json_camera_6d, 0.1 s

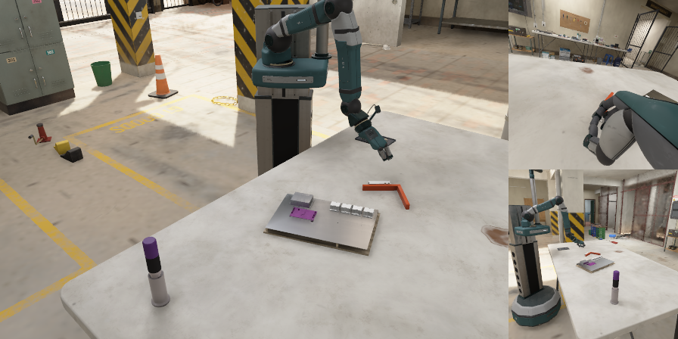R 492 -38 1600, 49 73 47, 15 46 -87, 0, tips 19 42 103, 21 53 104, 6 43 70. Base. Camera 815, -4 -88 -48
{"arm": {"position": [0.492, -0.038, 1.600], "rotation": [0.856, -0.504, -0.113, 0.155, 0.459, -0.875], "gripper": 0.000, "thumb": [0.019, 0.042, 0.103], "index": [0.021, 0.053, 0.104], "middle": [0.006, 0.043, 0.070]}, "base": [0.000, 0.000, 0.000]}

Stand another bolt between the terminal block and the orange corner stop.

{"arm": {"position": [0.513, -0.064, 1.644], "rotation": [0.846, -0.533, -0.021, 0.261, 0.448, -0.855], "gripper": 0.001, "thumb": [0.018, 0.035, 0.107], "index": [0.019, 0.059, 0.108], "middle": [0.006, 0.043, 0.074]}, "base": [0.000, 0.000, 0.000]}
